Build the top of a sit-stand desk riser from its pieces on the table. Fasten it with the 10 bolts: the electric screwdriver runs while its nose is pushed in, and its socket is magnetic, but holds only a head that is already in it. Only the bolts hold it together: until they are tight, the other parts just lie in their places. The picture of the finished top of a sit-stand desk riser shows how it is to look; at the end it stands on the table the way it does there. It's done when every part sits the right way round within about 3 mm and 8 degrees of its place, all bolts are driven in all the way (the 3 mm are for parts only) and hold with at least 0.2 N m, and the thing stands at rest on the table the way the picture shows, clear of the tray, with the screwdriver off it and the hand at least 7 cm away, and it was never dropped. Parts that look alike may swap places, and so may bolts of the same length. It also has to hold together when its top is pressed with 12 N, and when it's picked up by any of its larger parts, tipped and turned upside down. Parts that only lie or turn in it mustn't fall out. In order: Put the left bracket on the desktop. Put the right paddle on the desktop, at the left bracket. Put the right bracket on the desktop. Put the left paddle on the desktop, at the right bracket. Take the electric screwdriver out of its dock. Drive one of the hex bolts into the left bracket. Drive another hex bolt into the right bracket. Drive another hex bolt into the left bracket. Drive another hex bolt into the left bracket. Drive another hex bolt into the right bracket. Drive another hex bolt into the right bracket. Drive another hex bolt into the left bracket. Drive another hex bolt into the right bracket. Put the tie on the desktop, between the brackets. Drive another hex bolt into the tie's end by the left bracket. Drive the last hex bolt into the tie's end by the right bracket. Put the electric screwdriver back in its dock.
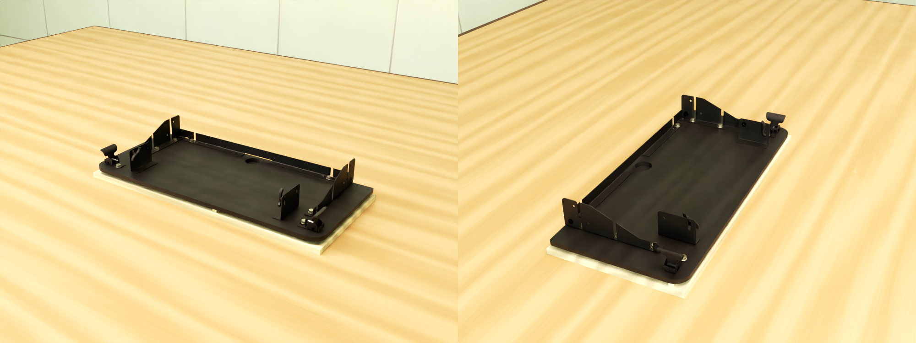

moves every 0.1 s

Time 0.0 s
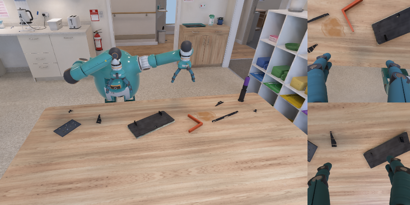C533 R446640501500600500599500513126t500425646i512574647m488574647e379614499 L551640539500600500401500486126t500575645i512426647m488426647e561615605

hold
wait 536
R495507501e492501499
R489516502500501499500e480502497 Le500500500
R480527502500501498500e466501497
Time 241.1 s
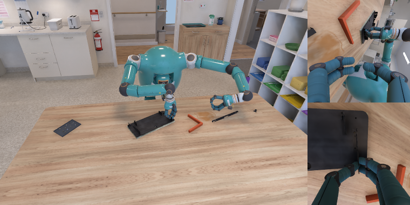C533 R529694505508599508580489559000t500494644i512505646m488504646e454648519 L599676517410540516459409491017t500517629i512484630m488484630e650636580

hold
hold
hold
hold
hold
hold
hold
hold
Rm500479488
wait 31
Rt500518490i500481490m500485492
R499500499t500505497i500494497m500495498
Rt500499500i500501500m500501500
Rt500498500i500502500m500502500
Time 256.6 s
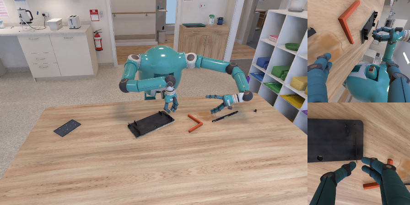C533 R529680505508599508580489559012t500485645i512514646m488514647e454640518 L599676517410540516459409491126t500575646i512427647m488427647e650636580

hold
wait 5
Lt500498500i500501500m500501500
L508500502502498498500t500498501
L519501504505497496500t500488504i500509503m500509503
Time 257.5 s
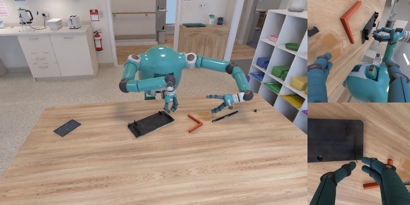C533 R529680505508599508580489559012t500485645i512514646m488514647e454640518 L602676517410541515457410489126t500574646i512428647m488428647e650635581

L532502507509495492500t500479505i500516504m500516504
L542502509513492487500t500469505i500524505m500524505
L547501510516489483500t500475502m500520503
L547501510518487481500t500477499i500518501m500518501
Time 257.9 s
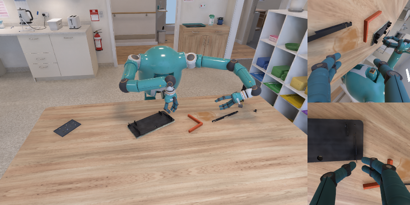C533 R529680505508599508580489559012t500485645i512514646m488514647e454640518 L620677521418555513444425465076t500543652i512450652m488451652e652631584

L546502510518485480500t500490498i500509499m500509499
L546502511518483479500t500488496i500511498m500511498
L545501510518480479500t500494496i500508497m500508497
L543501510517479479500t500479490i500530489m500530489
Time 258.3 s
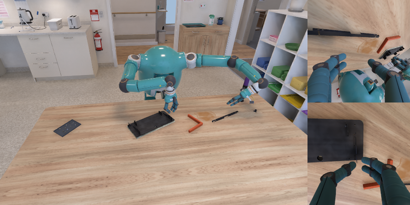C533 R529680505508599508580489559012t500485645i512514646m488514647e454640518 L640678526435575511440458432049t500530647i512463650m488464649e653625588

L542501509515478479500t500498497i500512496m500511496
L542502510513476478500t500499499i500505498
L542502510511475479500t500503502i500497502m500496502
L542502509510475480500t500494499i500502500m500502500
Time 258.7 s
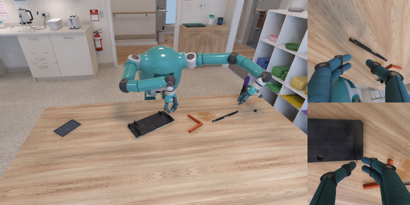C533 R529680505508599508580489559012t500485645i512514646m488514647e454640518 L659679530457590507462489408034t500525645i512474646m488474646e654620593

L543502509508473480500t500484496i500511498m500511498
L544503510507473480500t500475490i500519494m500519494
L546504511505474482500t500472486i500523492m500523492
L547505511502474483500t500478489i500520493m500520493
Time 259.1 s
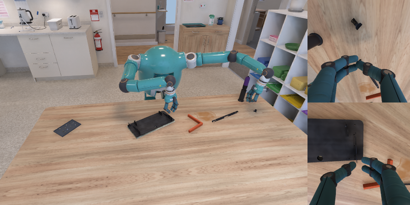C533 R529680505508599508580489559012t500485645i512514646m488514647e454640518 L679681534481598503500503400000t500499635i512493641m488493640e655617597

L546508511501476484500t500516508i500492505m500492505
L545512510500479486500t500519510
L534518507499485490500t500518509e500501499
L519522504499491494500m500495502
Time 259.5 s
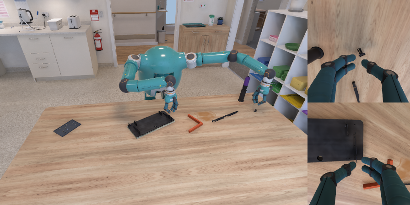C533 R529681505508599508580489559012t500485645i512514646m488514647e454640518 L696687538498600500527501404015t500516645i512484646m488484646e655618599

L507520501499496497500
L502517500
L500510499t500501500
hold
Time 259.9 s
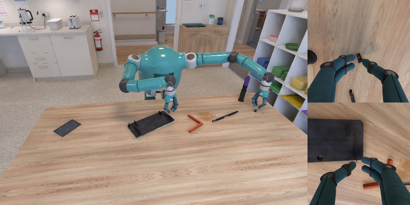C533 R529680505508599508580489559012t500485645i512514646m488514647e454640518 L697693538500600500529500404017t500518645i512483646m488483646e655619598

hold
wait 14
L500501500
L500503499
L500504499
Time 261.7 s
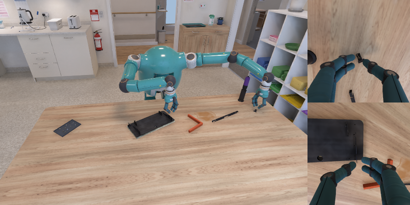C533 R529680505508599508580489559012t500485645i512514646m488514647e454640518 L697693538500600500529500404018t500518645i512483646m488483646e655619598

L501505498
L501505498500499500500
L500505499
L500505500
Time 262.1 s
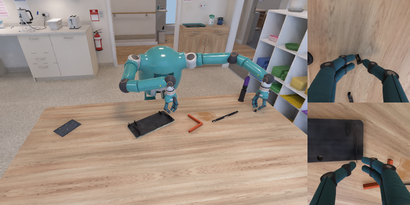C533 R529680505508599508580489559012t500485645i512514646m488514647e454640518 L698695537500600500530500405018t500518645i512483646m488483646e655621597

L500506499
L501506499
L500506500
L500506500
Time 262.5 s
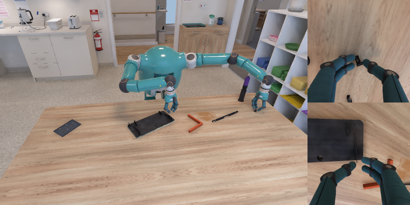C533 R529680505508599508580489559012t500485645i512514646m488514647e454640518 L698698537500600500530500405018t500518645i512483646m488483646e655622596

L500506500
L500505500
L500505500
L500504500
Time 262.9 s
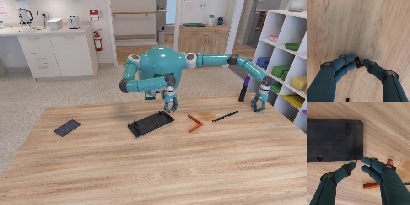C533 R529680505508599508580489559012t500485645i512514646m488514647e454640518 L698700537500600500530500405018t500518645i512483646m488483646e655623595

L500503500
L500500500
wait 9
Lt500496500i500505500m500505500
hold
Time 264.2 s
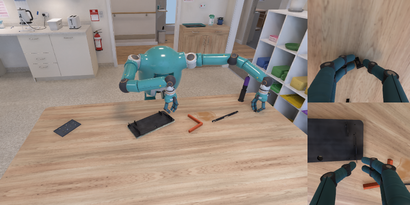C533 R529680505508599508580489559012t500485645i512514646m488514647e454640518 L698700537500600500530500405017t500518645i512484647m488484646e655623595

Lt500496500
Lt500499500i500501500m500501500
Lt500496499i500503499m500503499
Lt500493497i500505498m500506498
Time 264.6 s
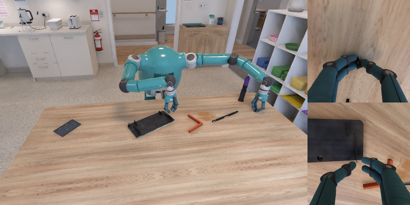C533 R529680505508599508580489559012t500485645i512514646m488514647e454640518 L698700537500600500530500405009t500514645i512488646m488488646e655623595

Lt500490496i500508497m500508497
hold
Lm500508497
hold
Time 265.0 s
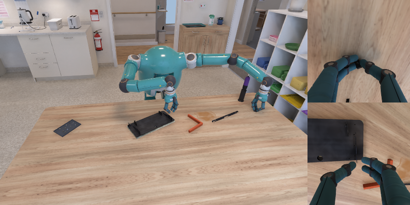C533 R529680505508599508580489559012t500485645i512514646m488514647e454640518 L698700537500600500530500405004t500511644i512491645m488489646e655623595

Lm500509497
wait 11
Lm500509496
hold
R502498500500503500500 L500495500
R505494499501510500500 L500483500
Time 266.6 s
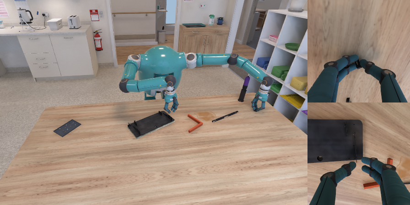C533 R530680505508599508582489556012t500485645i512514646m488514647e455640518 L698699537500600500530500405004t500511644i512491645m488489646e655622596

R509490498503519500500t500499500m500501500 L493474498499500502500
R512489497505527500500 L478472494497500505500
R514490497506533500500 L463478491494501508500i500504499
R513491497506535500500 L455486490493501510500
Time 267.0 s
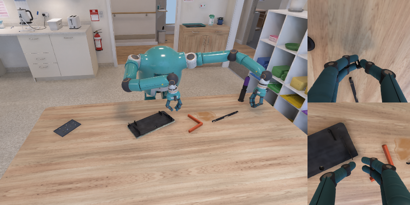C533 R535675504512599512598486516013t500484645i512514646m488515647e459639518 L686688534492599493529496404004t500511644i512491646m488489646e655617601

R512491498506535500500t500499500i500501500 L452492489492501512500
R511492497507534501500 L451495489491502514500
R511492497508534501500 L452496489489502515500
R511493498508534501500e506495500 L453497490488502515500
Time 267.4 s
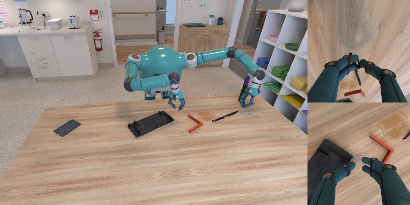C533 R540672503518597515593488465015t500483645i512515646m488515647e462638517 L665686529473594480529488405003t500511644i512491646m488489646e655613608

R510493498508534502500 L452497490488502515500
R509494498509535502500 L451498490488502516500i500504498
R510495498510534502500 L451499489487502517500
R510494498510534503500 L452498488486501517500
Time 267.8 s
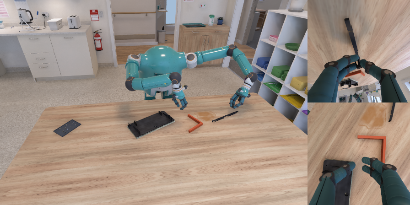C533 R545669502523596518564499423015t500483645i512515646m488515647e465637518 L643685524451580465530477407003t500511644i512492646m488489646e655610612

R510493498510534503500 L452499489486501517500m500509496
R510494498510533503500 L452499489487502517500i500504498
R510494498511533503500t500499500i500501500m500501500 L451499489486502517500
R510494498512533504500e506495500 L452499488486501516500t500493498
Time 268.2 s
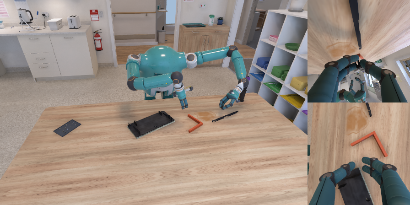C533 R549666501528594521519516403015t500483645i512516646m488516647e468636518 L621684519433557452535467412003t500511644i512493645m488489646e655612611

R511494497512533504500 L452499488487501515500
R511494497512533504500 L451499489487501515500
R512494498513533504500 L450499488487501515500m500510496
R513495499513532505500 L451498488488500514500e501518478
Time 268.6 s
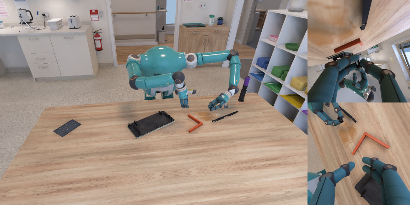C533 R554664500532592524470534411017t500482645i512516646m488516647e472634518 L600683513423531445542459419003t500511645i512493645m488489646e656618605

R514496498514532505500 L451498488489500512500
R516497498514532505500 L451498487490500511500
R516503500513529505500 L453501489492500510500t500492497e497527476
R515505502509522504500 L461498490494500507500
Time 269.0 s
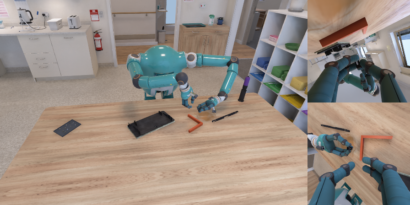C533 R561664500536589526433545440017t500482645i512516646m488516647e477633519 L579682508419511442548456424003t500511645i512493645m488489646e655628595

R511511503506514503500 L471498493495500504500
R508511503 L481498496497500503500
R504510503 L489500498499500502500t500493497
L495499499
